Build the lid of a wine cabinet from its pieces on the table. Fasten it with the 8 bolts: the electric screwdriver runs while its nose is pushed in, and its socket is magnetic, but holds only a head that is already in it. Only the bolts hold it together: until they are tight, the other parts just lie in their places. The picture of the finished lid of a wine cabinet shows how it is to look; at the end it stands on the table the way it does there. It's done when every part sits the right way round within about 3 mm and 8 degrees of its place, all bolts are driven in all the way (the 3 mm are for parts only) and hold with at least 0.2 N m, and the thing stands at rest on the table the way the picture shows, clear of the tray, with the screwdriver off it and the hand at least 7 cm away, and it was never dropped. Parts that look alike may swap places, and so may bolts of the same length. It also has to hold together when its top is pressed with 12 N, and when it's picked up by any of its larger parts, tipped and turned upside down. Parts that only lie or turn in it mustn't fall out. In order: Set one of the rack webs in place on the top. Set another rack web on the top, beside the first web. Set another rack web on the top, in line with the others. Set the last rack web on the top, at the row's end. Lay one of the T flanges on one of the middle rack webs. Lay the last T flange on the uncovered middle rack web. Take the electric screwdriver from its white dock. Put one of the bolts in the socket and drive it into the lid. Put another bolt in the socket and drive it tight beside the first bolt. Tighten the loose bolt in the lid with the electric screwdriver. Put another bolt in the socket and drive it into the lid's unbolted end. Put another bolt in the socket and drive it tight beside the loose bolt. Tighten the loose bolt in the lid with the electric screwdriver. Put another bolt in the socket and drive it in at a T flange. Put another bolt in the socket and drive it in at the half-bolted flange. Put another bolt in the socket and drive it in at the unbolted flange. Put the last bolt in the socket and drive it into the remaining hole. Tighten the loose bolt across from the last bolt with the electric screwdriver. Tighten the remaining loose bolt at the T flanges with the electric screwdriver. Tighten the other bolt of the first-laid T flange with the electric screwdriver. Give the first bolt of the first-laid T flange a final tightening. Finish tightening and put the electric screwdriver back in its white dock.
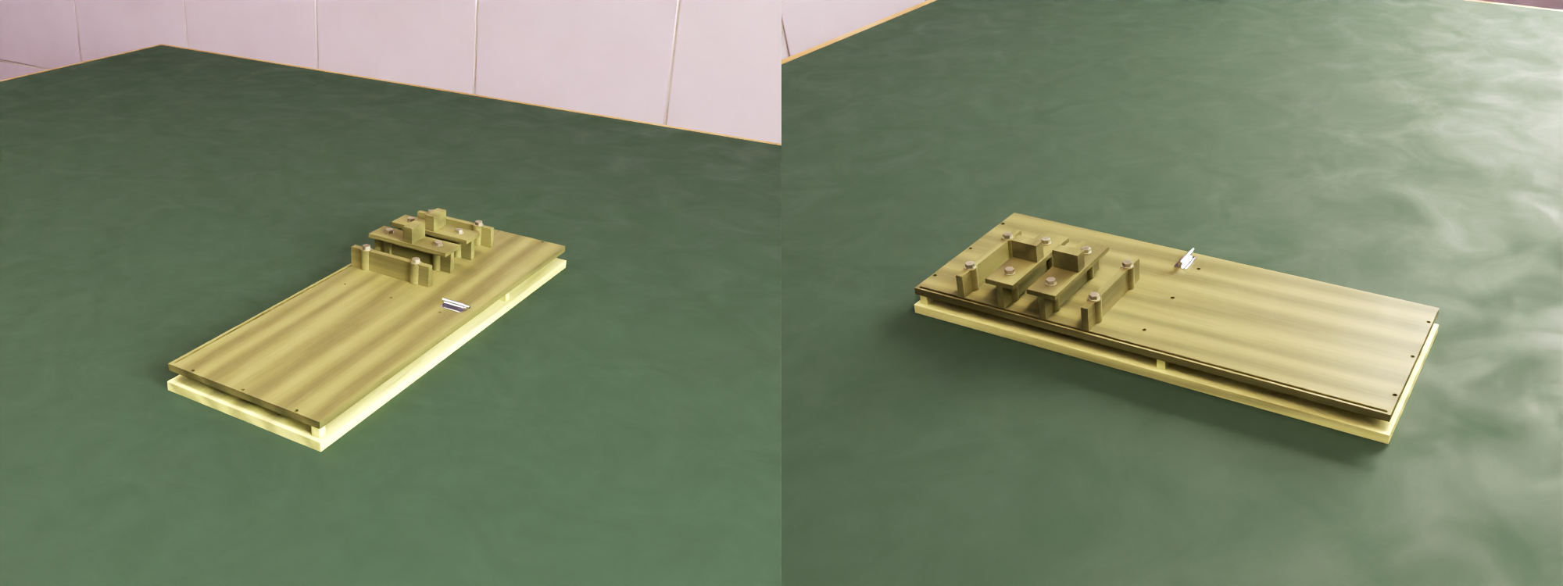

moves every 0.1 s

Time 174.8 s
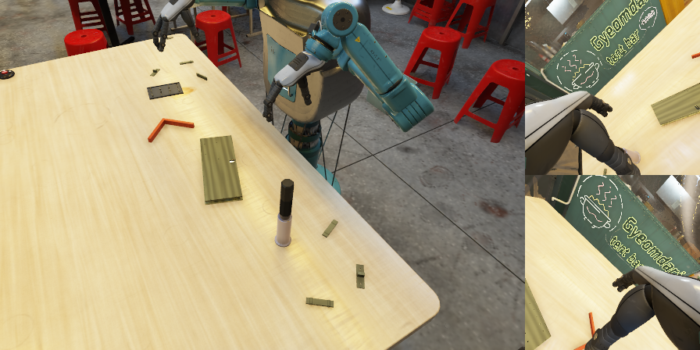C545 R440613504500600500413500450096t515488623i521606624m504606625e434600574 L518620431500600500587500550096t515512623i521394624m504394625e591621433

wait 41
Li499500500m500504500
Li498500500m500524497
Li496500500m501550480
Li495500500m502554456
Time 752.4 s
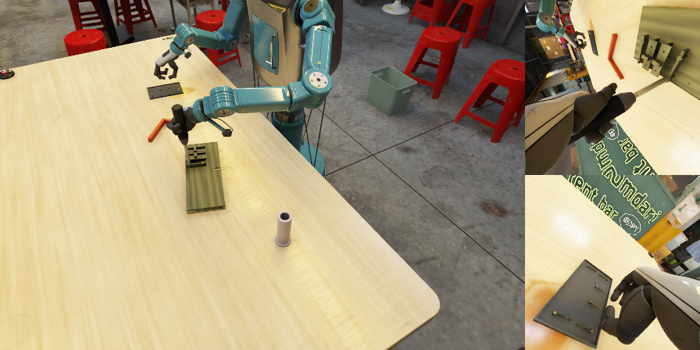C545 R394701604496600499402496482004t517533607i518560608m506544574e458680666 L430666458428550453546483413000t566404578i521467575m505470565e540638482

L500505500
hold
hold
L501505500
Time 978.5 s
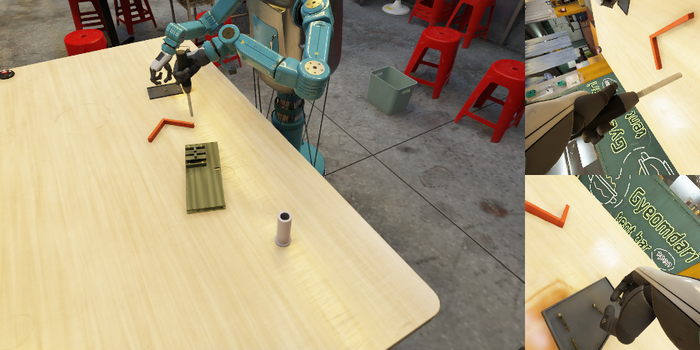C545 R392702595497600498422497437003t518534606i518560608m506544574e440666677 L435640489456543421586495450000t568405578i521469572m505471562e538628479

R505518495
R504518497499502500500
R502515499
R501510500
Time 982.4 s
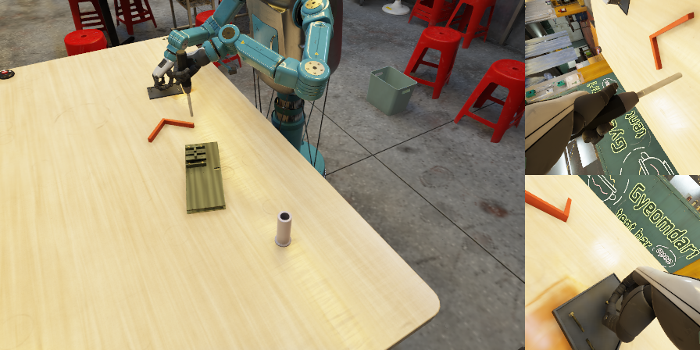C545 R393707593498600498421497439000t518539606i519551608m506544566e444671675 L435640489456543421586495450000t568405578i521469572m505471562e537629479

R500492500m500501498
R500496500
Rm500500498
hold
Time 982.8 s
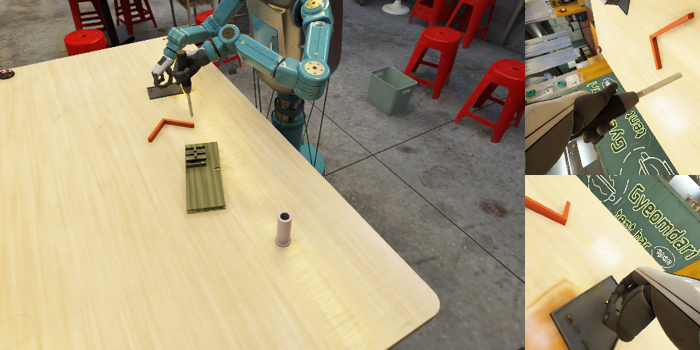C545 R393705593498600498421497439000t518539606i520551608m506545563e443670675 L435640489456543421586495450000t568405578i521469572m505471562e537628479

hold
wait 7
Ri501496497
hold
hold
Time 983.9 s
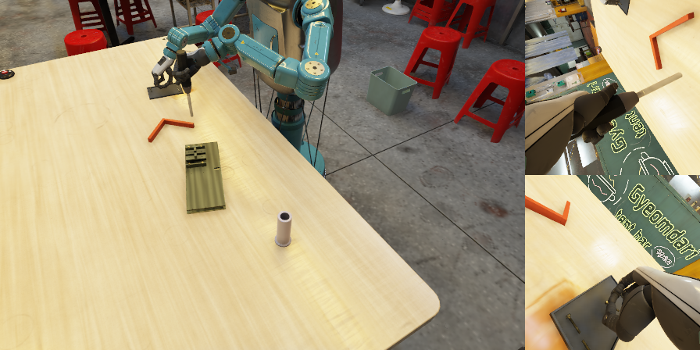C545 R393705593498600498421497439000t518539606i520551608m506545563e443670675 L435640489456543421586495450000t568405578i521469572m505471562e537629479

Rt500502499i500496497m500500501
Rm500500502
hold
hold
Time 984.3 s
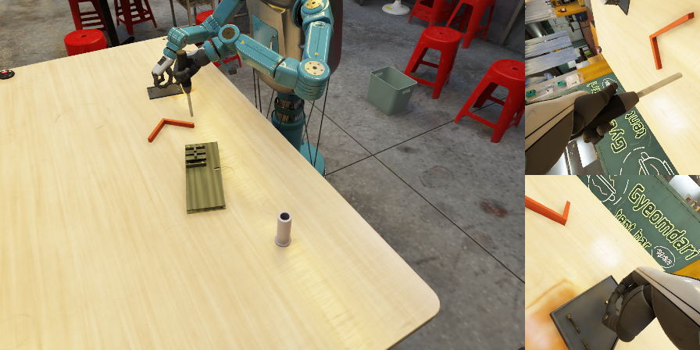C545 R393705593498600498421497439000t518539606i520551608m506545564e443670675 L435640489456543421586495450000t568405578i521469572m505471562e537629479

Rm500500501
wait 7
R500498500499500499500 L501498500
R500492500497499497500 L500495500
R500487500495499495500 L500491500
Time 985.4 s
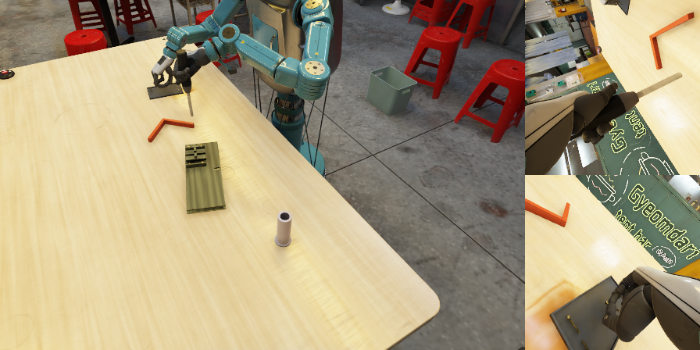C545 R393704593499600496421497439000t518539606i519551608m506545565e443670675 L435639489456543421586495450000t568405578i521469572m505471562e537628479

R500486499493499493500 L500487499501499500500
R501488497491498491500 L501485500503498501500e498491499
R501491495491498490500 L502485502505496503500
R501494495491498490500 L501488506507494504500
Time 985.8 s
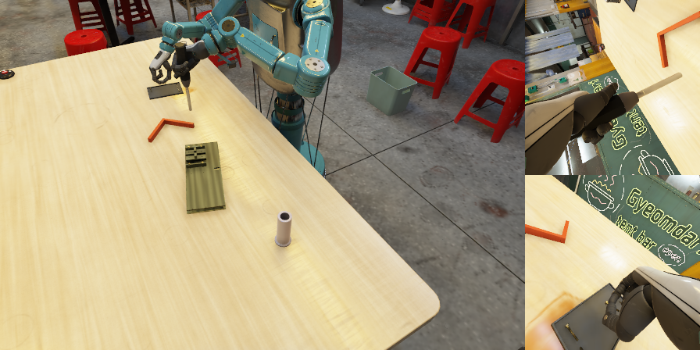C545 R394698592511598485422499437000t518539606i519551608m506545565e442668676 L435634489458544421588499452000t568405578i521469572m505471562e537625479

R502497494491498490500 L498493510508493504500
R502498494490499491500 L496497515508493504500
R502498492490499491500 L496501519508493504500
R502499492490498490500 L495505521508493504500
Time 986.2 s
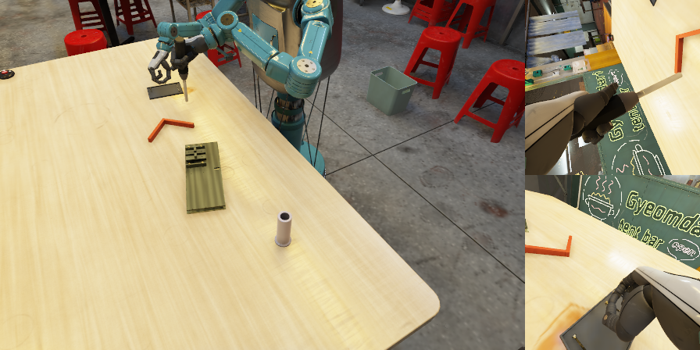C545 R395697588525593473424501435000t518539606i519551608m506545565e442668676 L434633494463550422592509462000t568405578i521469572m505471562e530628480

R502499491490498490500 L494508522508493505500
R503500490490498490500 L494510523508493505500
R504501490491498490500 L493512524508494504500
R504502490491499491500 L492514524507494504500
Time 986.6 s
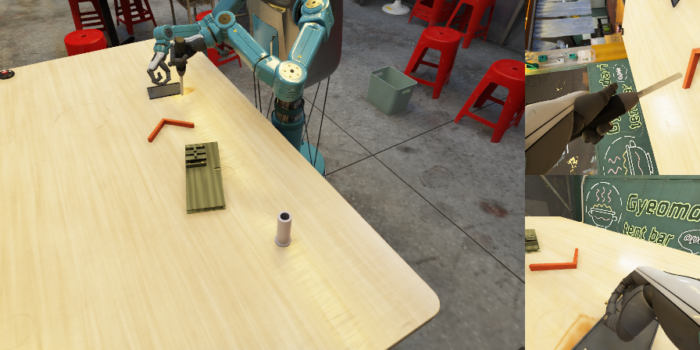C545 R397697584539584461426504433000t518539606i519551608m506545565e442669673 L432637504466557425594519472000t568405578i521469572m505471562e521634485

R504502490491499491500 L492515525507494504500
R504502491490498490500 L494516525507494504500e479514516
R503501490490498490500 L494516525507494504500
R503502489491498490500 L494517524507494504500
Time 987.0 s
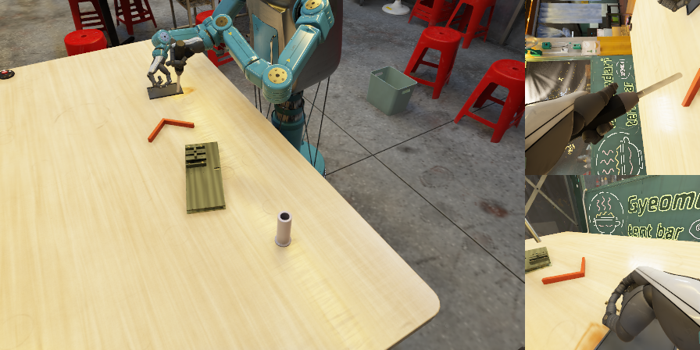C545 R399697580551571452428504430000t518539606i519551608m506545565e443671670 L429644514469562428595527483000t568405578i521469572m505471562e512640492

R504503488491498491500 L494518524507494504500
R504503489490499491500 L494518523507495504500
R505503488490499490500 L494517520506495504500
R505503487491498490500 L495517518506495503500
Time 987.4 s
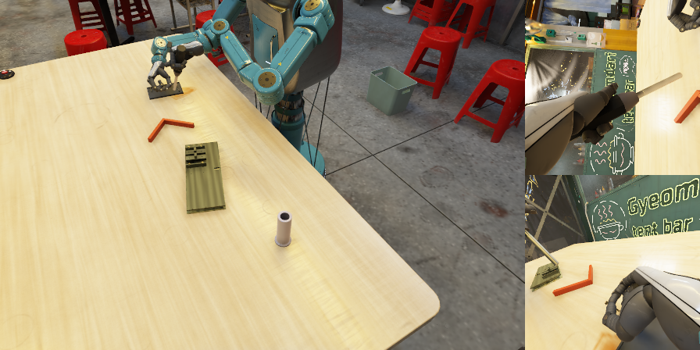C545 R401698574561556444431505428000t518539606i520551608m506545565e444673664 L426652523471566431594534493000t568405578i521469572m505471562e507647500

R505503487491498491500 L495516516506496502500
R505503487491498491500 L496515515505497503500
R506503487491498490500 L498515512504497503500e496508510
R506503486491499490500 L498514510504497502500
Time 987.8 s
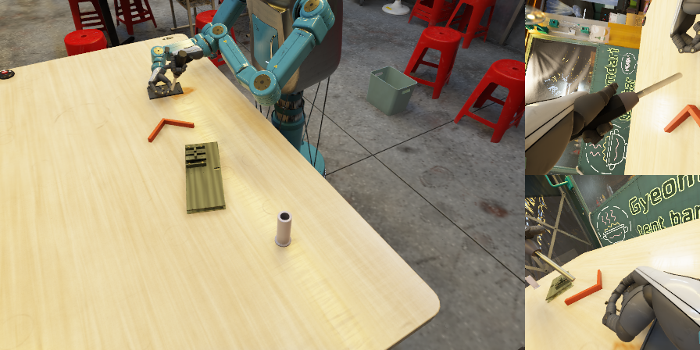C545 R403698569570539440434505425000t518539606i520551608m506545565e444673656 L425659529472570434592538501000t568405578i521469572m505471562e504652505

R506503485491499490500 L498512506503497501500
R505502485491498491500 L499510505503498501500
R504502488493499493500 L498509504
R503501491496499496500 L497507504
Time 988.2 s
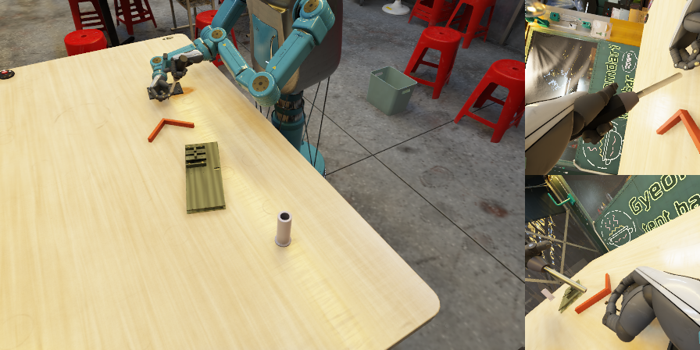C545 R405699563575522438436504424000t518539606i520551608m506545565e444673648 L424664532473572436592539505000t568405578i521469572m505471562e504655508

L496507505
L496507505
R500500501500500500500 L497506505
L498503503
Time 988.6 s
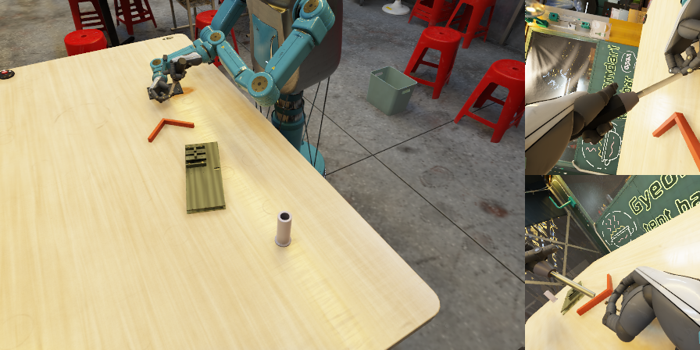C545 R406699562576520438436504423000t518539606i520551608m506545565e443672647 L422667533473571435592539505000t568405578i521469572m505471562e503656510

L499501501
hold
hold
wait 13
R502497498
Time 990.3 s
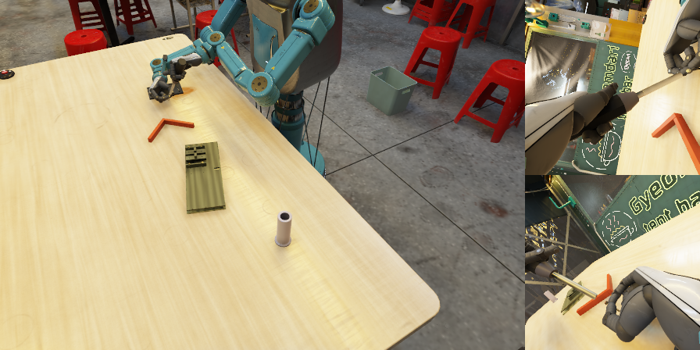C545 R406699562576520438436504423000t518539606i520551608m506545565e443673647 L422668534473571436592539505000t568405578i521469572m505471562e503656510

R505493496
R506491495 L501499501
R504492497
R501494498
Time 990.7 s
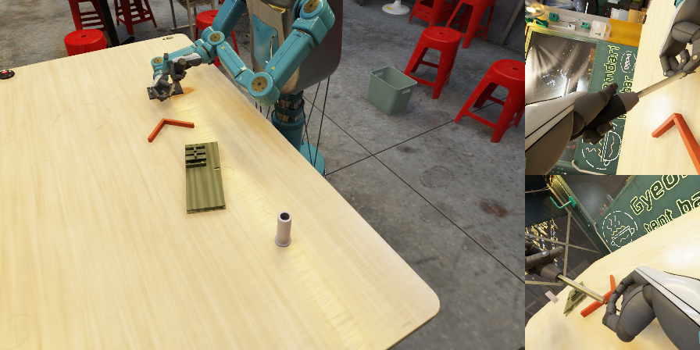C545 R408696560576520438436504423000t518539606i520551608m506545565e445674648 L422668534473571436592539505000t568405578i521469572m505471562e503656510

R501495499
R501496499
R501497499
R501497499
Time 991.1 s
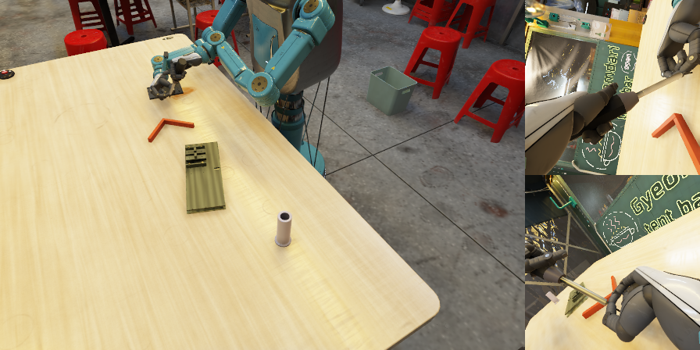C545 R408694560576520438436504423000t518539606i520551608m506545565e445674648 L422667534473572436592539505000t568405578i521469572m505471562e503656510

R501497499
R501497499i501496497
hold
R500499499
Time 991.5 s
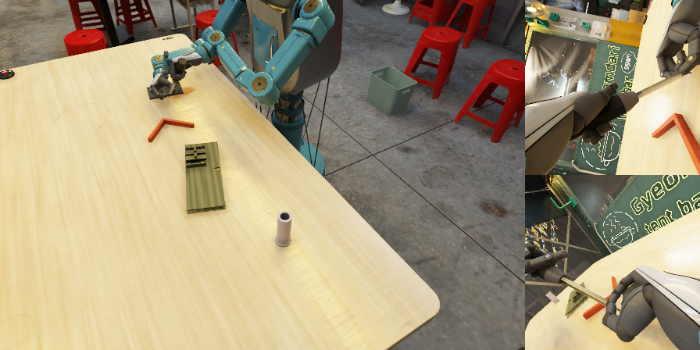C545 R408694560576520438436504423000t518539606i520551608m506545565e445674648 L422667534473572436592540505000t567405578i521469572m505471562e503656510

R500500500i500495496m500500499
hold
Rm500500498
hold
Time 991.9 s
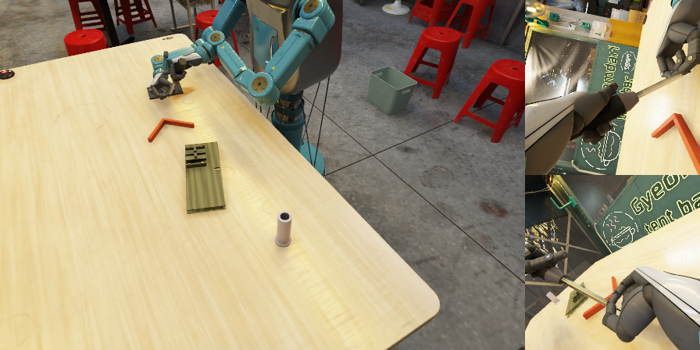C545 R408694560576520438436504423000t518539606i519551608m506545563e445674648 L422667534473572436592539505000t567405578i521469572m505471562e503656510

hold
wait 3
Re506502491
hold
R501500499i501495496 L499500500500501500500
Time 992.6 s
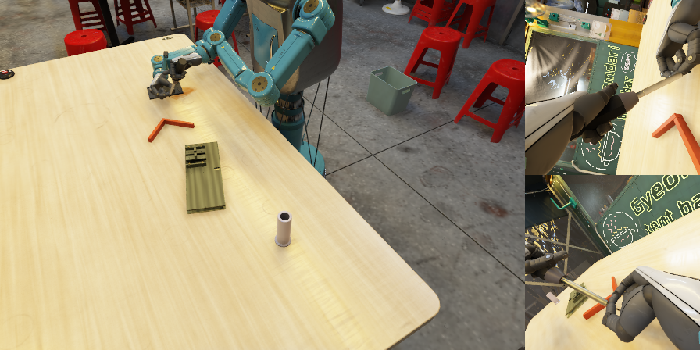C545 R408694560576520438436504423000t518539606i519551608m506545563e447674646 L422667534473572436592540505000t567405578i521469572m505471562e503656510

L497499500499503500500
L495497501498503499500
L494494503496503498500
L493492506494503497500
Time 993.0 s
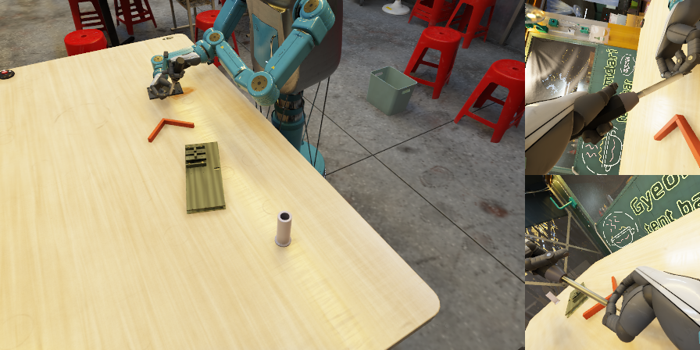C545 R408694560576520438436504423000t517539606i519551608m506545563e447674646 L420666534471570435592538500000t567405578i521469572m505471562e503655510

R500500500 L491491508493504495500
Rt500502500i501496497 L491491508493503494500
Rm500500501 L491491508492503495500
L491491509492503495500
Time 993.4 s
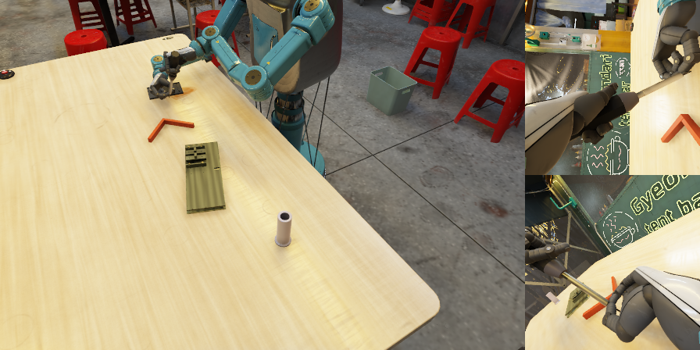C545 R408694560576520438436504423000t517539606i519551608m506545563e447674646 L417663537473564429595531492000t567405578i521469572m505471562e497651512

Rm500500502 L492491509492503495500
L492492509492503495500e486487507
L492492509493504495500
L493494506494507498500
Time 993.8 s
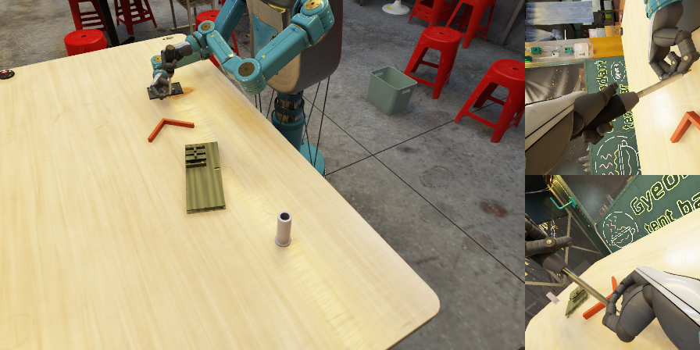C545 R408694560576520438436504423000t517539606i519551608m506545565e447674646 L413659540474557422596522484000t567405578i521469572m505471562e492646515

L495497503496510501500
L496499500498513503500
R501500499 L495499500498516504500
L495499501498517504500
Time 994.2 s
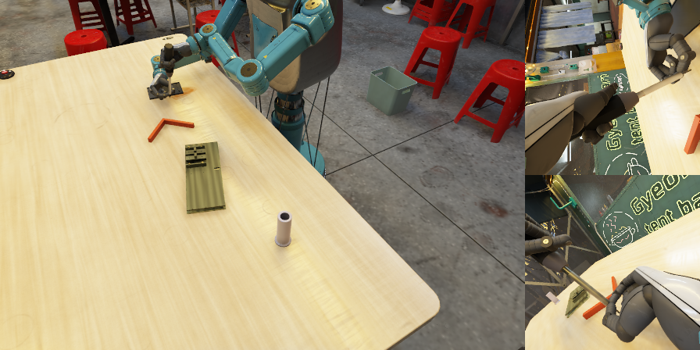C545 R408694560576520438436504423000t517539606i519551608m506545565e447674646 L411658541459552425591523465000t567405578i521469572m505471562e495645510

Rt501503499i501495496m500500499 L495498502497516504500
L496498503497516504500
R501499500m500500498 L496498503497516504500
L496498503498516504500e513492482
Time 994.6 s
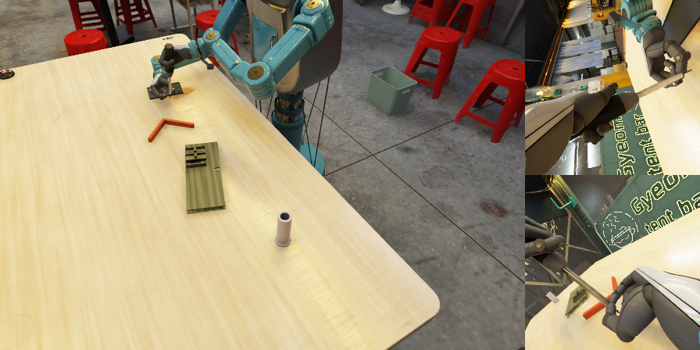C545 R408694560576520438436504423000t517539606i519551608m506545564e447674646 L408657542439546435579525444000t567405578i521469572m505471562e501644503

L496498503497516504500
R500499499 L496498503497516504500
L497498503497516504500
L497498504497516504500
